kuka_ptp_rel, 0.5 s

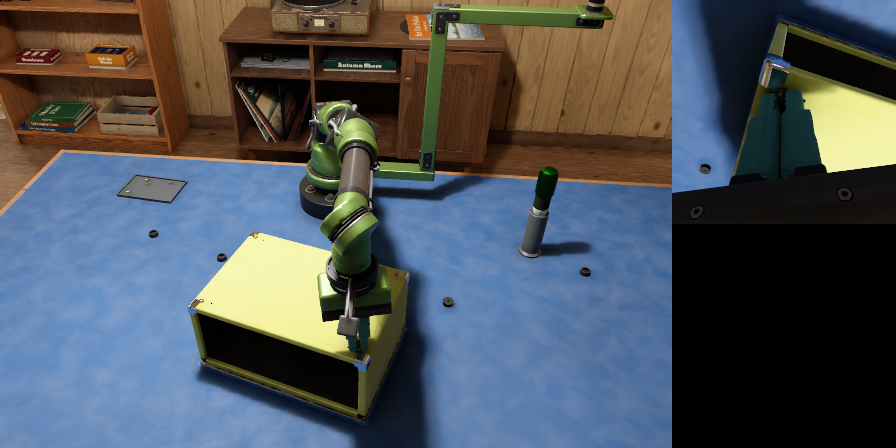R joints -18 63 -34 27 -7 119 130, 574 114 164, -5 5 -100, 23 -97 -6, 6. Camera 1140 166 814, -78 -11 -61, -13 99 -1

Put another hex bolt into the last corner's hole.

PTP_REL {A1 -3.89, A2 -2.38, A3 -7.27, A4 7.80, A5 10.11, A6 -5.88, A7 27.43}
GRIP(0.5)
